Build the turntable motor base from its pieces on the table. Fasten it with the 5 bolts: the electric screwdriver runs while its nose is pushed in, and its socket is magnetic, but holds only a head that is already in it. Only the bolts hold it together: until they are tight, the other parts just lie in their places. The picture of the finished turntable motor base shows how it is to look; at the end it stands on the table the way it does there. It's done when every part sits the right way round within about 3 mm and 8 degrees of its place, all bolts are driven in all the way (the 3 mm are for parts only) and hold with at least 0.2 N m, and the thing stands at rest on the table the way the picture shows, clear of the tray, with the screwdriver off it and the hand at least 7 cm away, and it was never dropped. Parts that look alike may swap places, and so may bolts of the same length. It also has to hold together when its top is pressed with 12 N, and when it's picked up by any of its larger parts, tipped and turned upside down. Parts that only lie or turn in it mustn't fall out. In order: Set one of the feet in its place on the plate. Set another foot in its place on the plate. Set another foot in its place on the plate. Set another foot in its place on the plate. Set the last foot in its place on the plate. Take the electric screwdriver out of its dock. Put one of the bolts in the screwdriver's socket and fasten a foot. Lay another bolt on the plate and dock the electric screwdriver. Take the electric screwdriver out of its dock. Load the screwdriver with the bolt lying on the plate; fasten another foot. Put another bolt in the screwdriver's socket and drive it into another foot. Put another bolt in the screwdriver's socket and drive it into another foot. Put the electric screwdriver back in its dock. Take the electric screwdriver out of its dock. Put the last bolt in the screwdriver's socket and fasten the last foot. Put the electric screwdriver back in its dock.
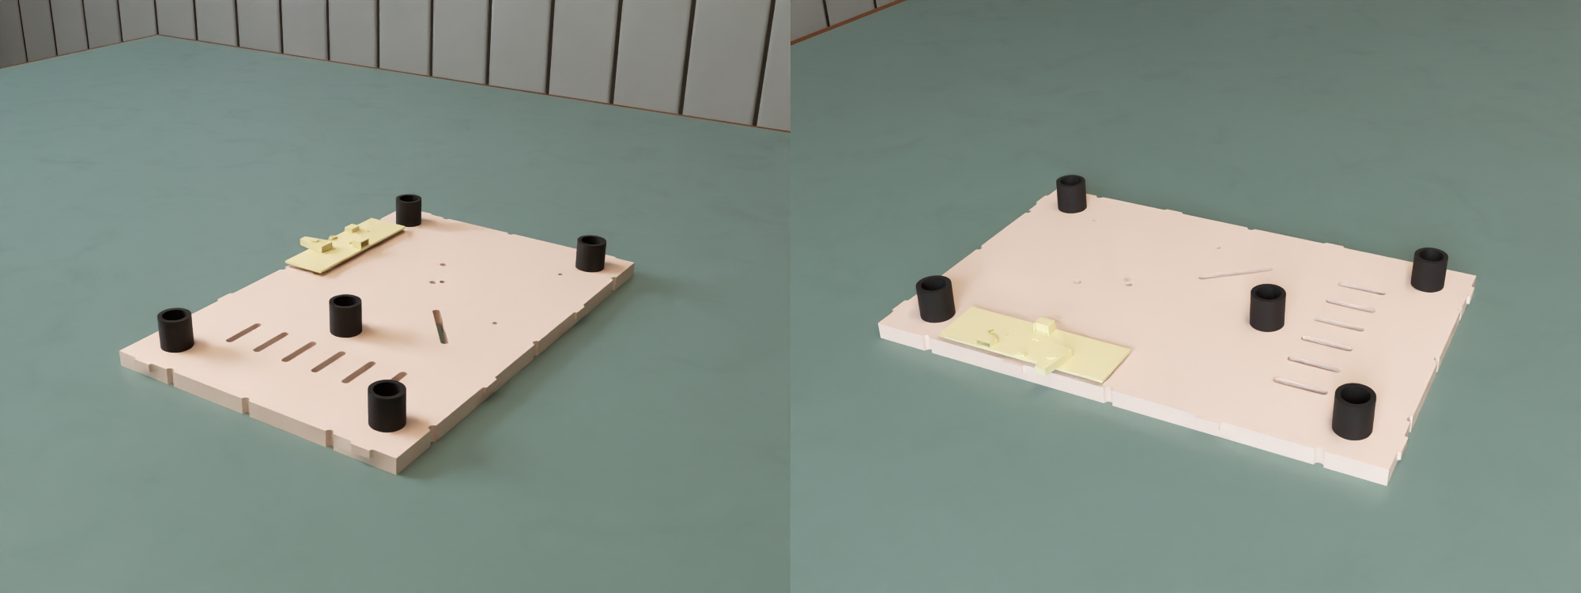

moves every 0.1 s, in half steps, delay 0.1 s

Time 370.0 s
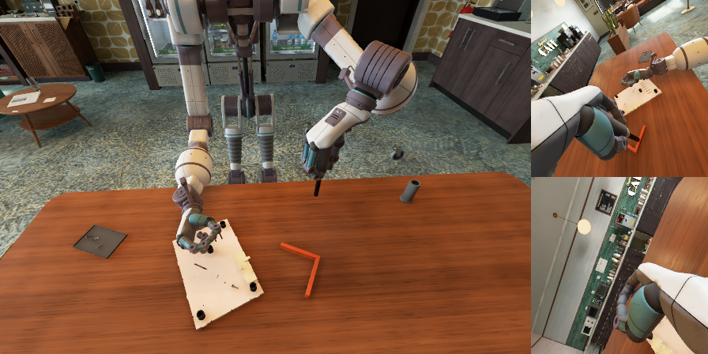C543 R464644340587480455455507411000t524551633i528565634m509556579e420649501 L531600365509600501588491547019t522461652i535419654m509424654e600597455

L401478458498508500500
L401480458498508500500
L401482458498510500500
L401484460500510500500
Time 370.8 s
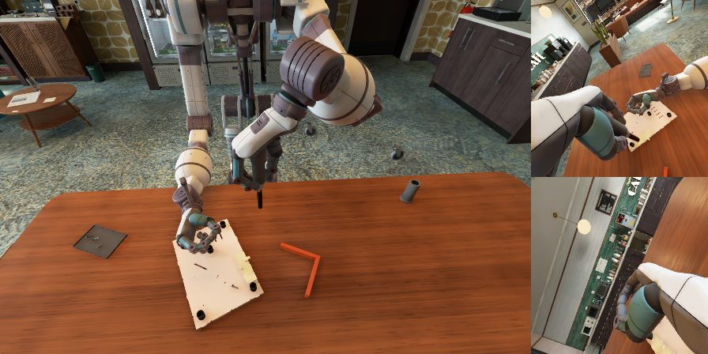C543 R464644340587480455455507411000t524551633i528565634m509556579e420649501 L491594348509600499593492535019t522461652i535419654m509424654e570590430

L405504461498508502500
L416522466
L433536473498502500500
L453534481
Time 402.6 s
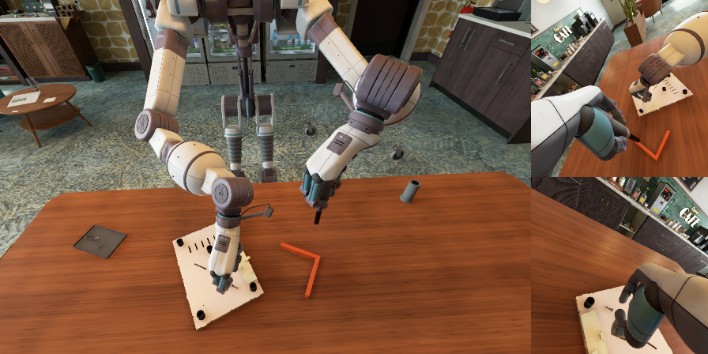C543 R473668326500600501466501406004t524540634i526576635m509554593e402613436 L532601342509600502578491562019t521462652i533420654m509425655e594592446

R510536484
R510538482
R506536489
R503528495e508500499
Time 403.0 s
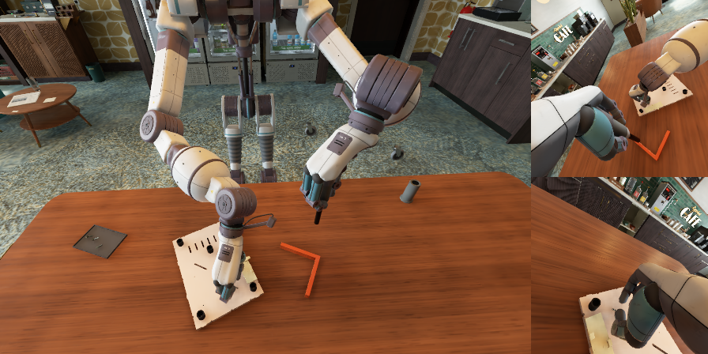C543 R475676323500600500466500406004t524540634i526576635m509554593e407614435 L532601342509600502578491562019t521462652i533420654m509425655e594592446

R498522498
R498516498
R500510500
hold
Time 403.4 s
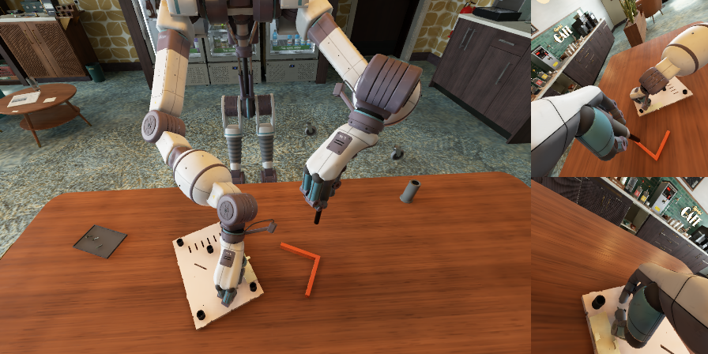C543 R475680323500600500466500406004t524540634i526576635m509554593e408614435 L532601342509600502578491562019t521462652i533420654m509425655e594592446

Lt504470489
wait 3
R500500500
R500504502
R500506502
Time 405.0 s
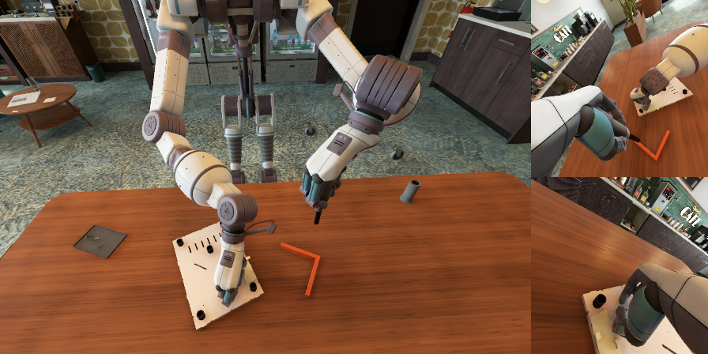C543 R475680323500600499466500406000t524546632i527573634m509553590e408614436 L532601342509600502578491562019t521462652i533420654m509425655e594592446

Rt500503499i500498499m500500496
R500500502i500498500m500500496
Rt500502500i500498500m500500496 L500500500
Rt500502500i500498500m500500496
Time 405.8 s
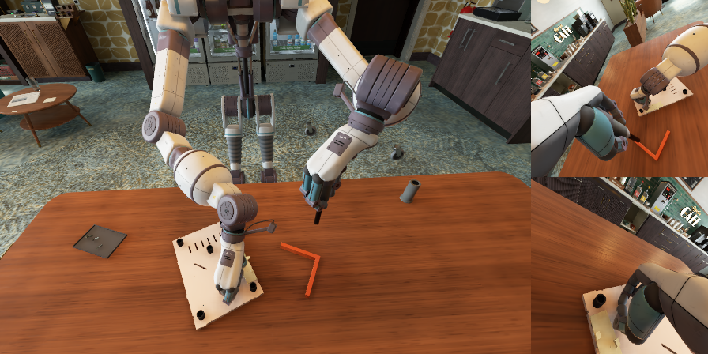C543 R475680323500600500466500406000t524550631i528568634m509554580e408614436 L532601342509600502578491562019t521462652i533420654m509425655e594592446

R500502500t500502500i500499500 Lt505470489
Rt500503499i500497499m500501501
R500502500t500504499m500501499
R500504502i501497499m500501498
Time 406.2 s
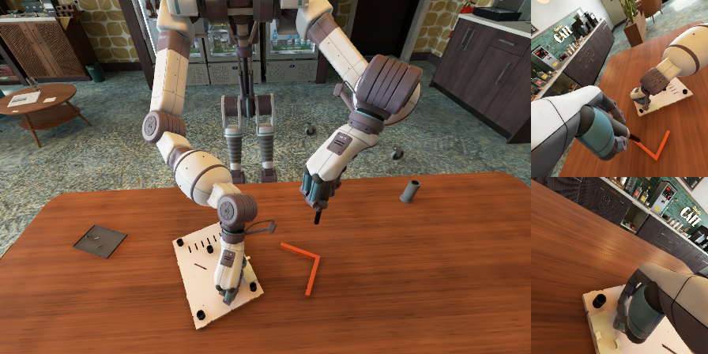C543 R475680323500600499466500406000t524550632i528568634m509555581e408614436 L532601342509600502578491562019t522462652i533420654m509425655e594592446

hold
Rt501503499i501496499
Rm500500499
R500504500
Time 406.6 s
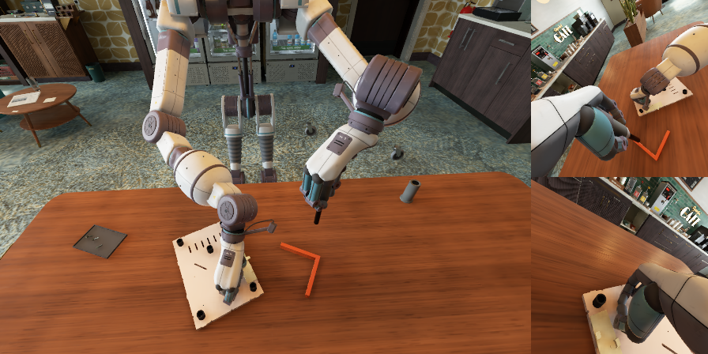C543 R475680323500600499466499406000t524551632i528568634m509556579e408614436 L532601342509600502578491562019t522462652i533420654m509425655e594592446

Rt501504498
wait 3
Lt504470489
hold
Re542544538
hold
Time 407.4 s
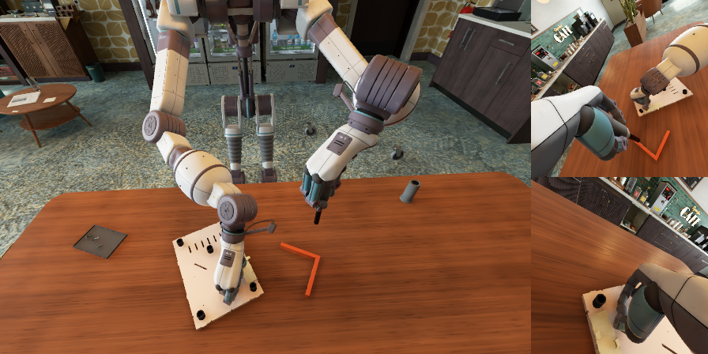C543 R475680322500600499466499406000t524551632i528568635m509556579e410617438 L532601342509600502578491562019t522462652i533420654m509425655e594592446

R501502506
R498494500t500503499i500497499m500500501
R500488500
R500484500t500504498i500496498
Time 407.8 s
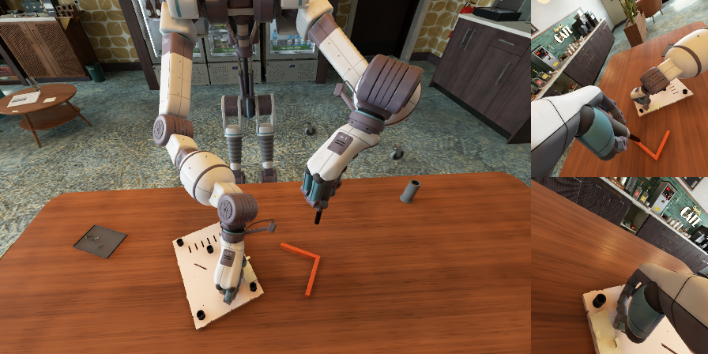C543 R475680323500600500466500406000t524551632i528568635m509556579e413620441 L533601342509600502578491562019t522462652i533420654m509425655e594592446

R500486500t501504498 Lm500508497
R500492500m500500499
hold
hold
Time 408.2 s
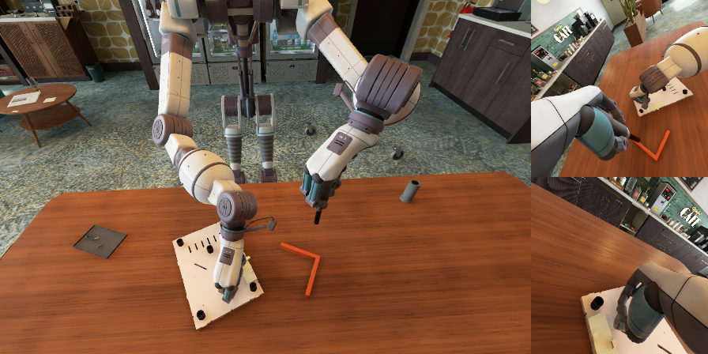C543 R475677323500600499466500406000t524551632i527568635m509556579e412619440 L532601342509600502578491562019t522462652i533420654m509425655e594592446

hold
hold
Lt503470489
hold
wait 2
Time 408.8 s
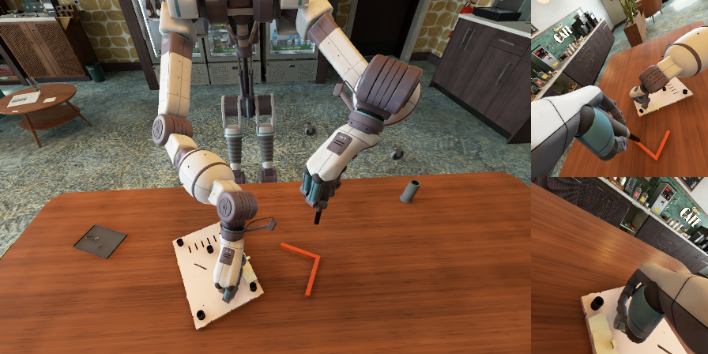C543 R475677323500600499466500406000t524551632i527568635m509556579e412619440 L532601342509600502578491562019t521462652i533420654m509425655e594592446

hold
hold
hold
hold
Lt504470489
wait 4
Lt505470489
hold
hold
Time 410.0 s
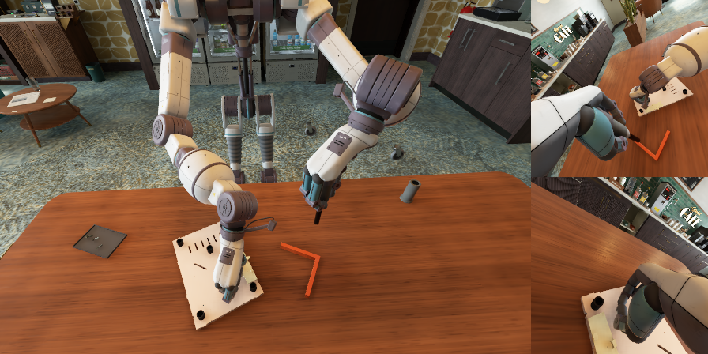C543 R475677323500600500466500406000t524551632i527568635m509556579e412619440 L532601342509600502578491562019t521462652i533420654m509425655e594592446

hold
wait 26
R500498500 L498498500
R500484500 L484498500500502500500
R500466500i501495497 L465498499500506500500
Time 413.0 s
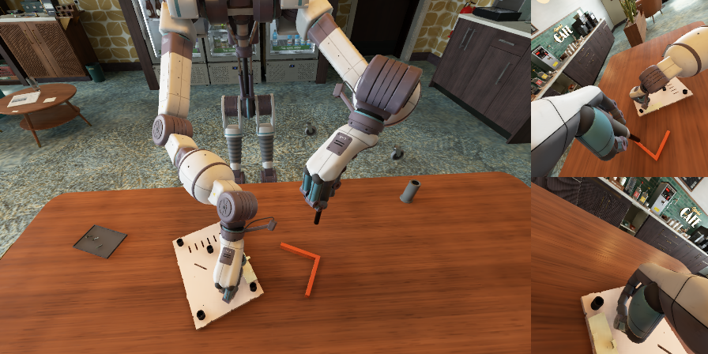C543 R475677323500600500466500406000t524551632i527568635m509556579e412619440 L532601342509600502578491562019t521462652i533420654m509425655e594592446

R494438501500498500500 L439498497500510500500
R486422504500494500500 L418498494500512500500
R462434514500482500500e436490501 L400498492500514500500
R435462524502470500500 L396496491500516500500
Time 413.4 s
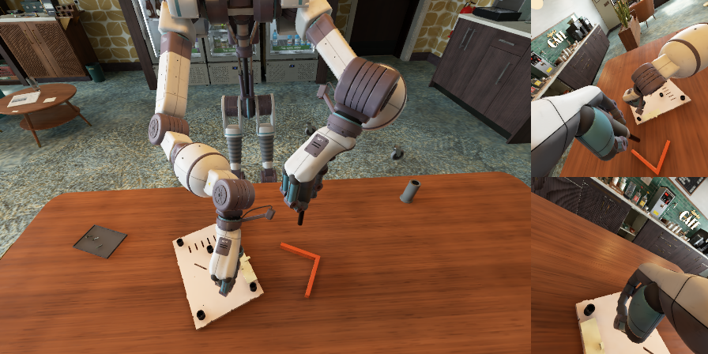C543 R474665323500600499469499405000t524551632i528568635m509556579e409618440 L519602341509600502583491556019t522462652i533420654m509425655e588593442

R415488529502462500500 L392496494500516500500
R413498527502460498500 L390498496500516500500
R413504527502460498500 L392496494498516500500
R415506529502460498500e390478536 L396496493498516500500
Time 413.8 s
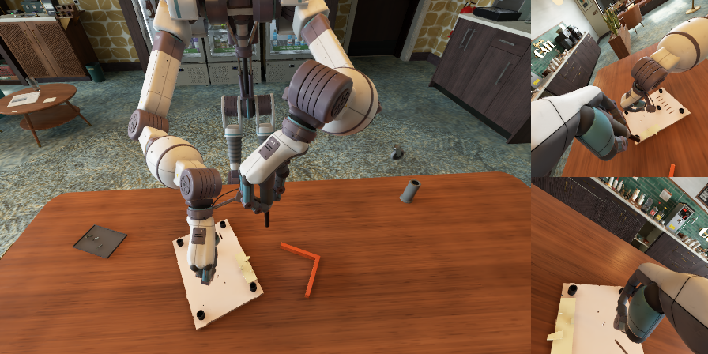C543 R456662330500600499497499400000t524551632i528568635m509556579e384617447 L495601340510600501589491545019t522462652i533420654m509425655e572592432

R416508531502460500500 L398496493500516500500
R413506529500460500500t500504499 L402496494500516500500
R413506529502460498500 L412498495500514500500
R413506529502462498500 L428498494498512502500
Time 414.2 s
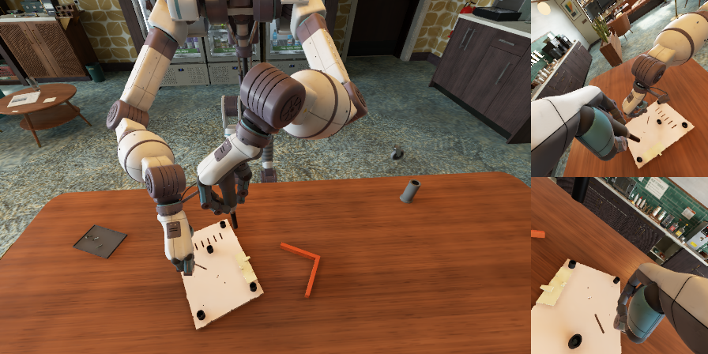C543 R439663336499600499525499403000t524551633i527568635m509556579e364611454 L475601339510599500593491535019t522462652i533420654m509425655e558589425

R415502527502462498500 L449496497498508502500
R417502528502460498500 L469498498
R415504529502460498500 L486498500500502500500
R413502529502460498500
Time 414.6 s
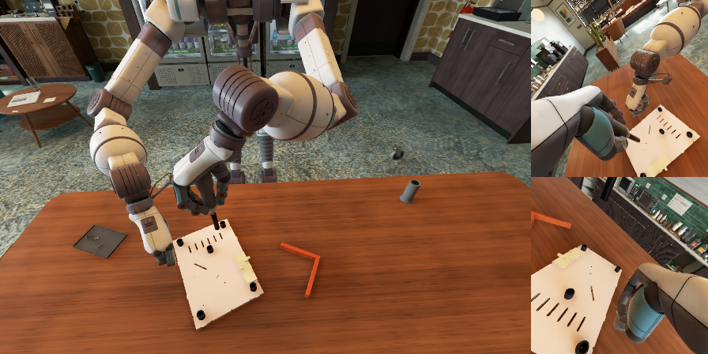C543 R423664341500600499550499414000t524551633i527568635m509556579e349602461 L467601338509600499595491531019t522462652i533420654m509425655e553588423

R413504529502460498500
R413504529502460498500
R415506529502462498500 L500496500
R415504529502462498500
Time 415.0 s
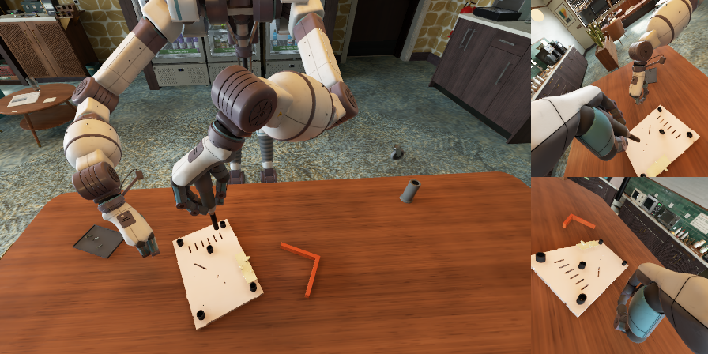C543 R406664347500600498572499430000t524551633i527568635m509556579e338595466 L467601338509600499595491531019t522462652i533420654m509425655e553588423

R415506529502460500500
R413504529502460500500 L500498500
R415506529502460500500
R413504529502460500500e484480502
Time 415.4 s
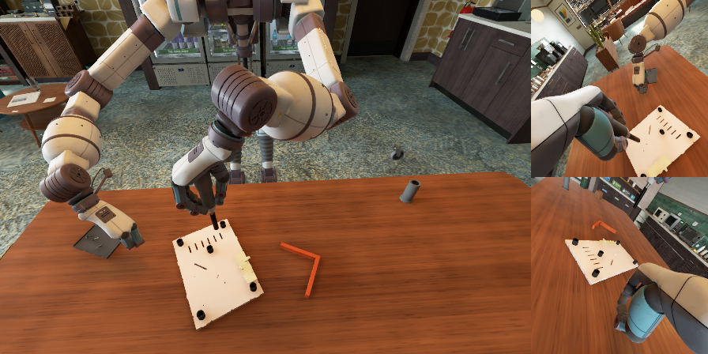C543 R391665353501600499586499450000t524551633i527568635m509556579e334592469 L467601338509600499595491531019t522462652i533420654m509425655e553588423

R413506527502460500500
R415506527502462500500
R421508526502464500500
R429508525502466502500
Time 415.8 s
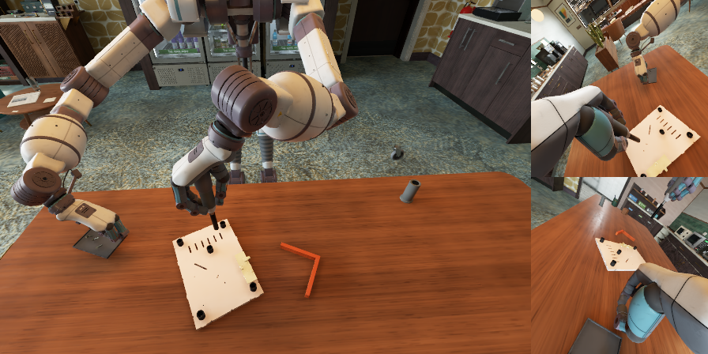C543 R375666358501600498597498475000t524551633i527568635m509556579e332588469 L467601338509600499595491531019t522462652i533420654m509425655e553588423

R446520520502474502500
R464534513502484502500
R481546507502492502500
R492546501
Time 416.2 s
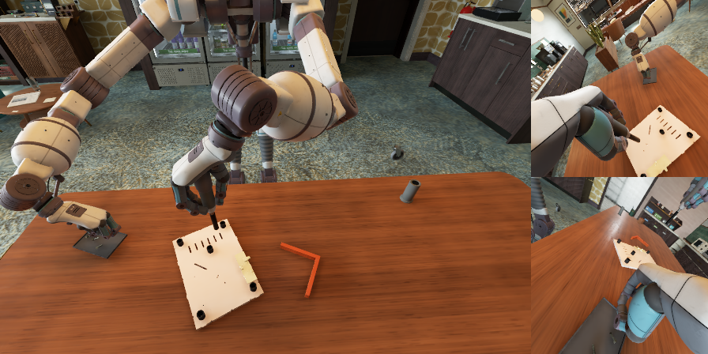C543 R365671362501600499600499490000t524551633i527568635m509556579e333589468 L467601338509600499595491531019t522462652i533420654m509425655e553588423

R498540498
R498530500
R500516500
hold
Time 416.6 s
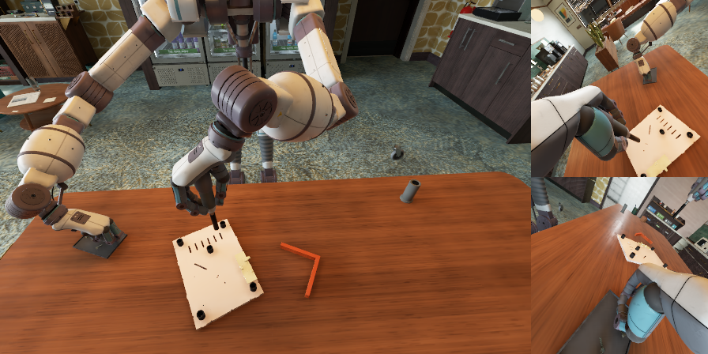C543 R364679362501600500600499491000t524551633i527568635m509556579e336592466 L467601338509600499595491531019t522462652i533420654m509425655e553588423

hold
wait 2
Lm499509497
hold
R498502502
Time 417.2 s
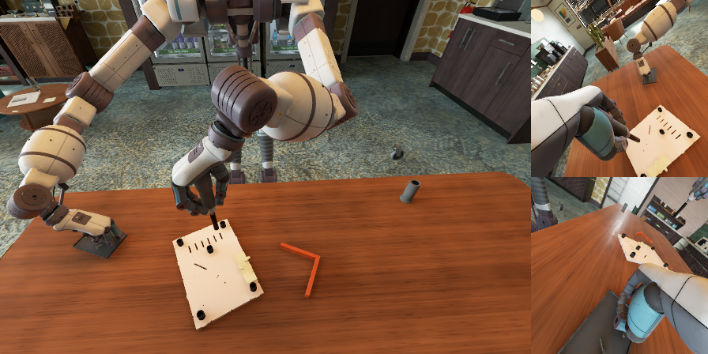C543 R364679362501600500600499491000t524551633i527568635m509556579e336592466 L467601338509600499595491531019t522462652i533420654m508425655e553588423

R498506502 Lm500508497
R500508502
R500506500
R500504500 Lt504470489
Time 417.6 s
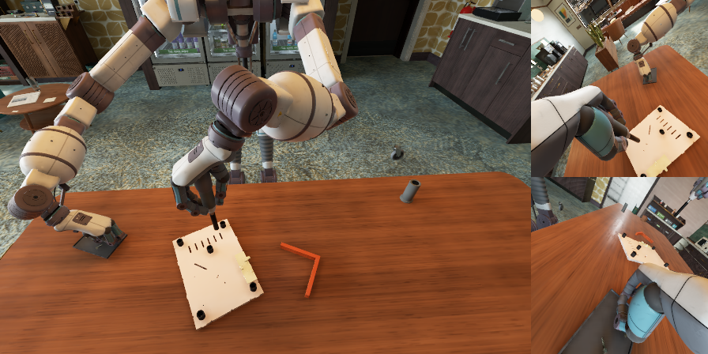C543 R364680362501600500600499491000t524551633i527568635m509556579e336593466 L467601338509600499595491531018t522462652i533420654m508426655e553588423

R500504500
R500504500
R500504500
R500504500 Lt503470489
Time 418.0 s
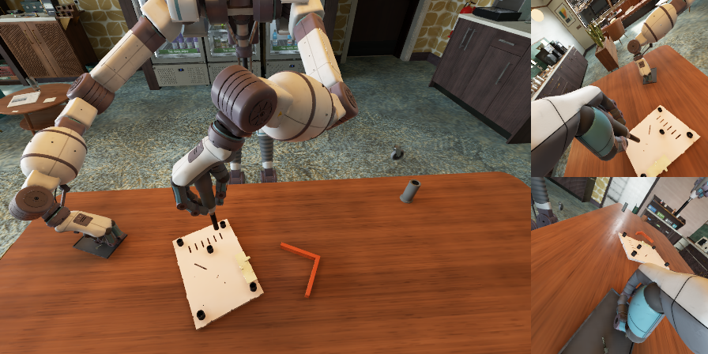C543 R364681362501600500600499491000t524551633i527568635m509556579e337593466 L467601338509600499595491531018t522462652i533420654m508426655e553588423

hold
R500504502
hold
R500504500
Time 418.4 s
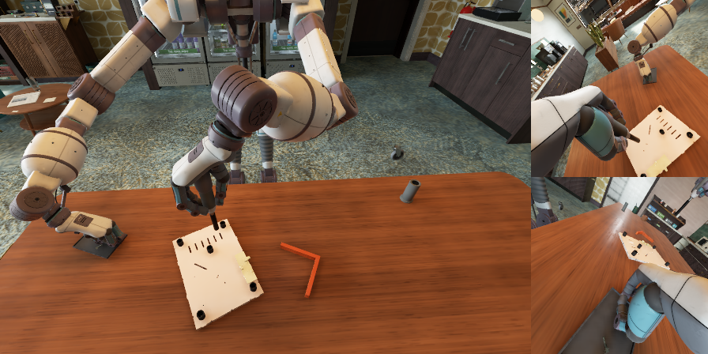C543 R364682362501600500600499491000t524551633i527568635m509556579e337593466 L467601338509600499595491531018t521462652i533420654m508426655e553588423

R500504500t501502499i501497498
R500500500t500501499m500500502
Rm500499504
hold
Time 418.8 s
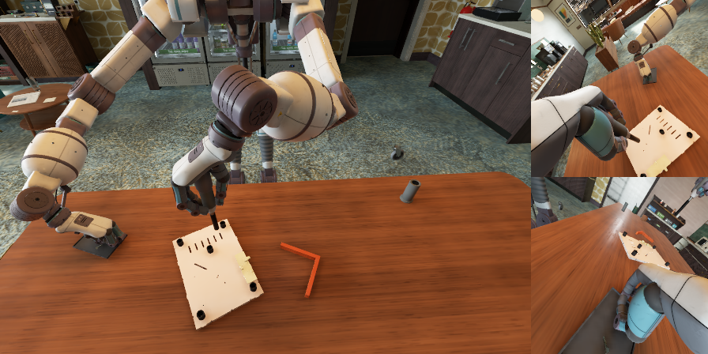C543 R364682362501600500600499491000t524551632i528568635m509555580e337594466 L467601338509600499595491531018t521462652i533420654m508426655e553588423

Rm500499503
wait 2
Rm500500501
hold
Rt500501500i500499500
Rt500501500i500499500m500500499
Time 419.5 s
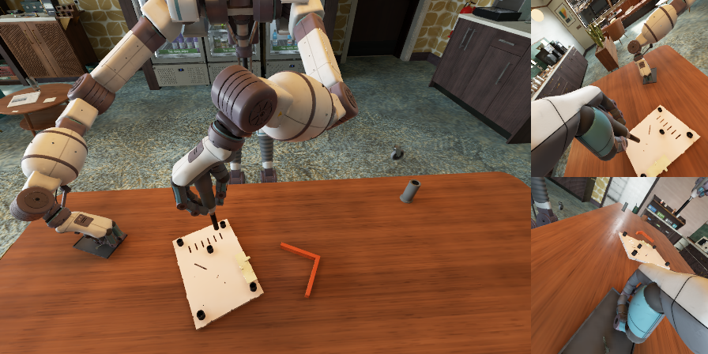C543 R364682362501600500600499491000t524551632i528568635m509554584e337593466 L467601338509600499595491531018t521462652i533420654m508426655e553588423

Rt500499500i500501500
hold
Rt500498500i500502500
Rt500498500i500502500
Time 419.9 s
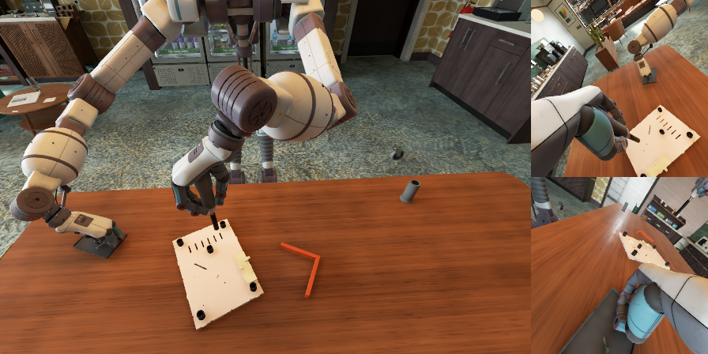C543 R364682362501600500600499491000t524550633i528568635m509554583e337593466 L467601338509600499595491531018t521462652i533420654m508426655e553588423

Rt500495500i499506500
Rt500492500i498509500m500500505
Ri498509500m500500507
Ri499505501m500500507
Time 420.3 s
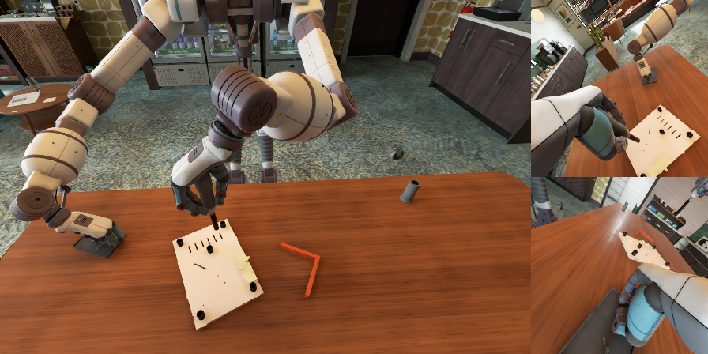C543 R364682362501600500600499491003t524542633i527576634m509554587e337593466 L467601338509600499595491531018t521462652i533420654m508426655e553588423

Rm500500505
Rt500499501
Ri499501502
Rm500500501
hold
Ri500501501
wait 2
Ri500500501
hold
Lt503470489
hold
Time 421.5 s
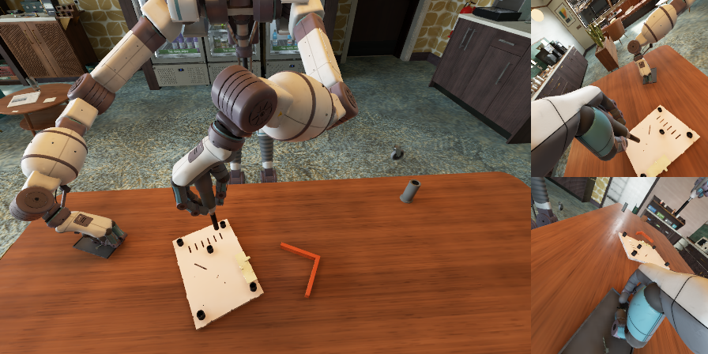C543 R364681362501600500600499491005t524540634i526577636m509554593e337593466 L467601338509600499595491531018t521462652i533420654m508426655e553588423

hold
hold
hold
Ri499501500
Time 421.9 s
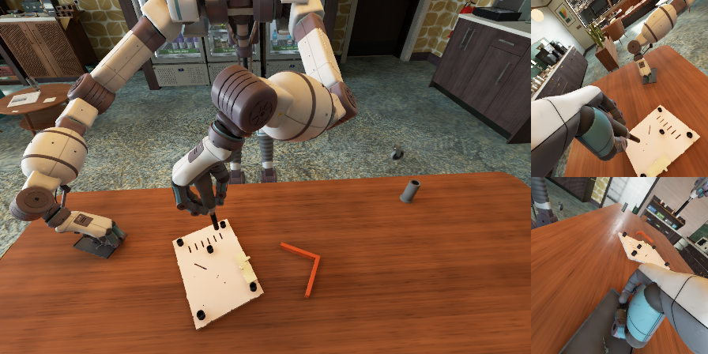C543 R364681362501600500600499491005t524540634i526577635m509554593e337593466 L467601338509600499595491531018t520462652i533420654m508426655e553588423

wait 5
Lm500508496
Lt504470489
hold
Ri499500500
hold
hold
Lt505470489
Ri500500501
hold
hold
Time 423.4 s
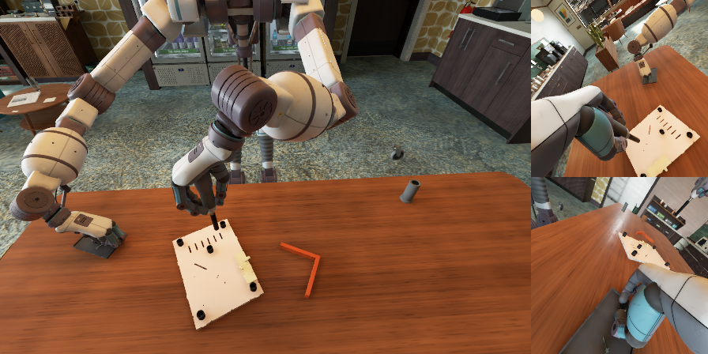C543 R364681362501600500600499491005t524540634i526576636m509554593e337593466 L467601338509600499595491531019t520462652i533420654m508425655e553588423

hold
hold
hold
hold
Ri499500500
hold
hold
hold
hold
hold
Ri500501500
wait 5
Lt506470489
hold
Ri499501501
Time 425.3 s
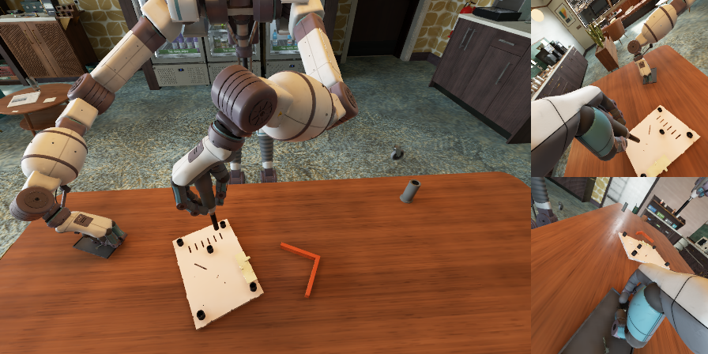C543 R364681362501600500600499491005t524540634i526577635m509554593e337593466 L467601338509600499595491531019t521462652i533420654m508425654e553588423

hold
hold
Lt504470489
hold
hold
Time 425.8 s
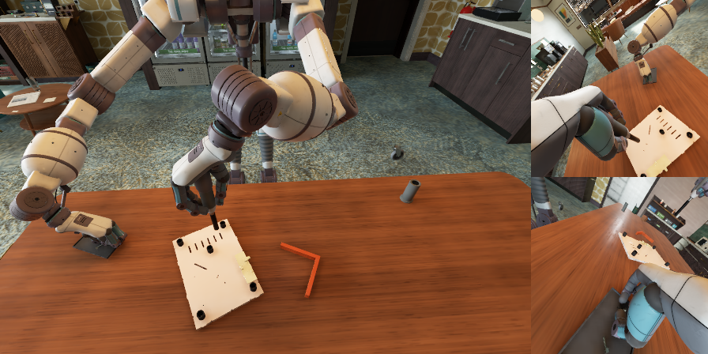C543 R364681362501600500600499491005t524540634i526577635m509554593e337593466 L467601338509600499595491531019t521462652i533420654m508425654e553588423

hold
hold
hold
hold
hold
hold
hold
Ri499500501
hold
hold
hold
Ri500501500
hold
Lm500508497
hold
hold
hold
hold
Ri499501500
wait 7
Ri499500501
hold
hold
hold
hold
hold
Ri499501501
hold
R500496500
R500480500
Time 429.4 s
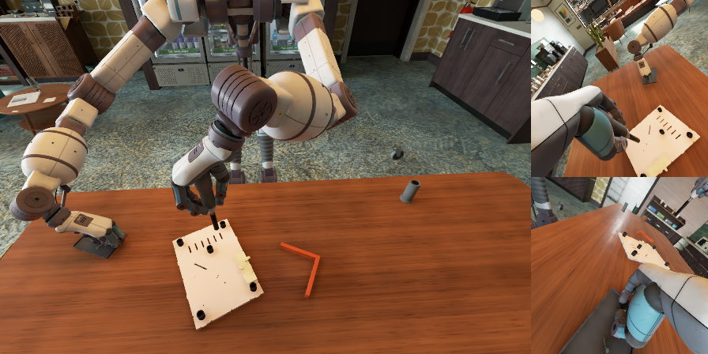C543 R364681362501600500600499491005t524540634i526577636m509554593e337593466 L467601338509600499595491531019t521462652i533420654m508425655e553588423

R500460500500502500500t500498500i499503500
R500442500500510500500i500501499
R501444504500520500500
R501466504500530500500
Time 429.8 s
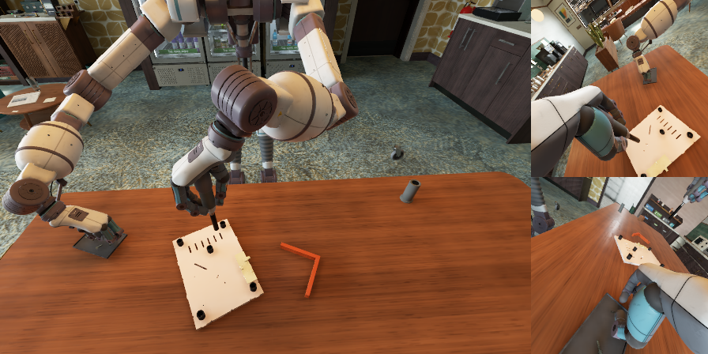C543 R364671362500600500599500484007t524539634i526578636m509554593e332589470 L467601338509600499595491531019t521462652i533420654m508425655e553588423

R501490504500536498500
R500500502500538498500
R500500502500540498500
R501500504498540500500e473482536
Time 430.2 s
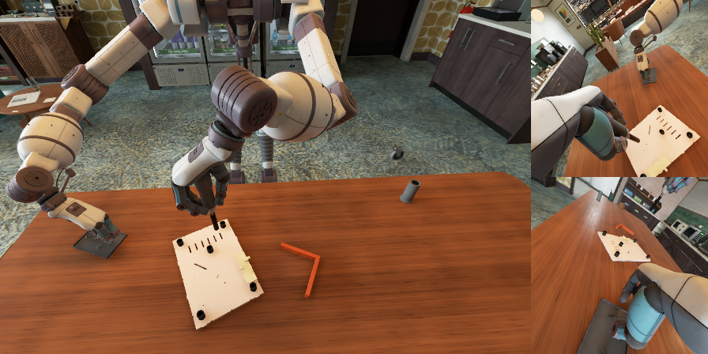C543 R365670363500600500593500463007t524538634i526578635m509554593e329588475 L467601338509600499595491531019t521462652i533420654m508425655e553588423

R501500506498540500500
R499500504498540500500
R501502504500540498500
R500502502500540500500
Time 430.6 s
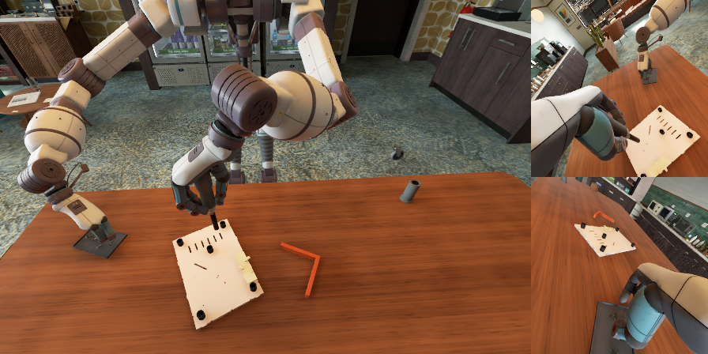C543 R364670363500600500578500438007t524538634i526578635m509554593e324585482 L467601338509600499595491531019t521462652i533420654m508425655e552588423

R501500504498538500500
R501498504498538500500
R501498504498538500500
R501498504498540500500
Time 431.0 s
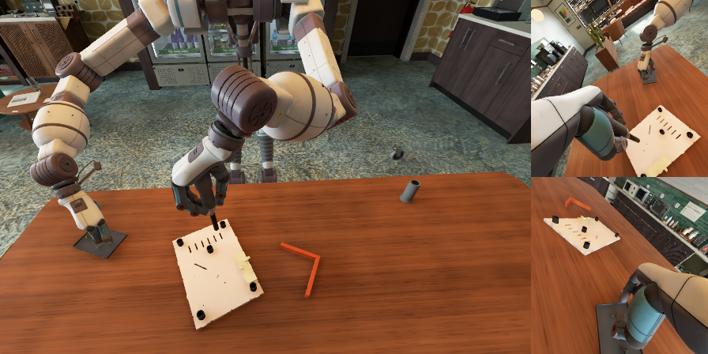C543 R365670364500600500559500419007t524538634i526578635m509554593e320582487 L467601338509600499595491531019t521462652i533420654m508425655e552588423

R501500504498540500500
R503502504500540500500
R502500502500538500500
R503500504500538500500
